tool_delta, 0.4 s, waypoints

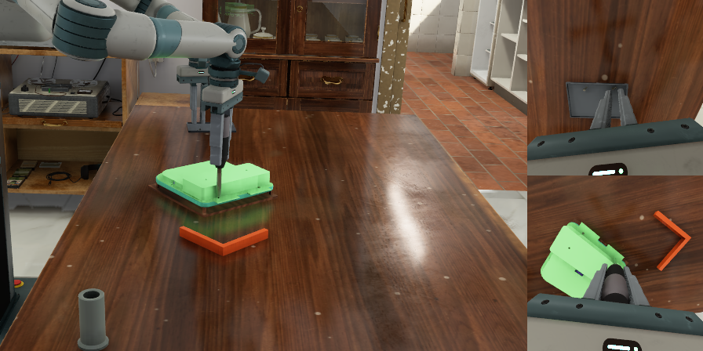R -76 522 1597, -3 100 2, -32 1 -95, 35. L -175 617 2247, -1 100 -1, -95 -1 -32, 15. Base. Camera 654, 1 33 94, 100 -4 0

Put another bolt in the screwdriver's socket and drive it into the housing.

R500500505500500500490 L500500500 B500500500
